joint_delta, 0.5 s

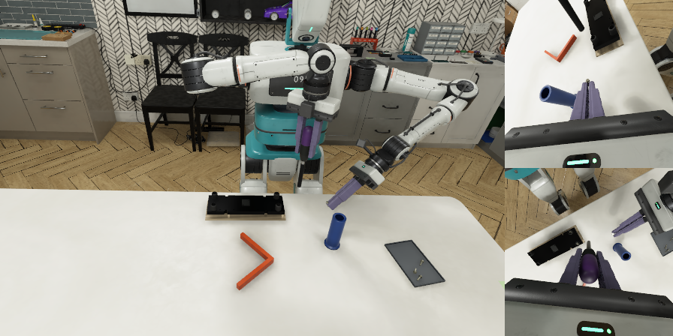R joints 106 15 -81 100 -73 100 -57, 374 -9 263, 0 0 -100, 58 81 0, 31. L joints 89 66 -116 125 89 -21 131, 403 97 80, 26 -70 -67, -92 2 -38, 3. Torso joints 315. Base. Camera 1098 -203 718, -81 5 -58, 3 100 4

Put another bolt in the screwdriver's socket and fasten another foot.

R473482504499473494211490 L330497555544428651739497 T499 B500500500
